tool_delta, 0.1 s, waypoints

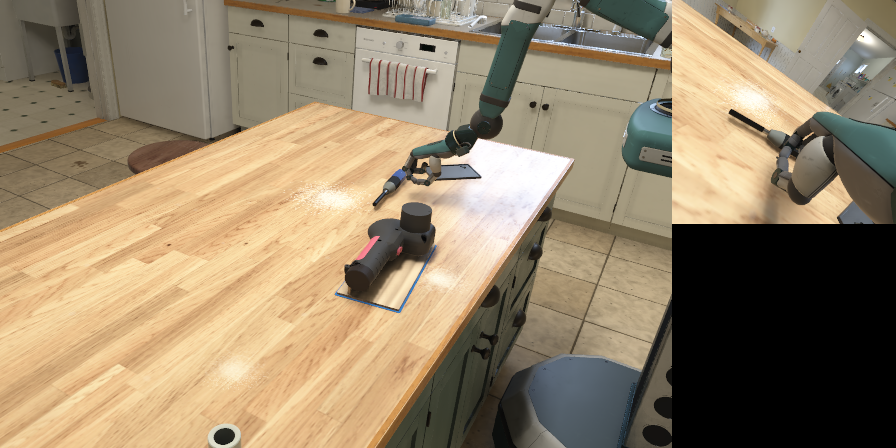R 233 611 1367, -21 98 -6, -83 -14 54, 0, tips 18 39 106, 20 52 108, 6 45 63. Base. Camera 653, 2 47 88, 100 -4 0

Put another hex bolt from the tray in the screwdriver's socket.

R549512511490504490500t500505498i501497497m500499501
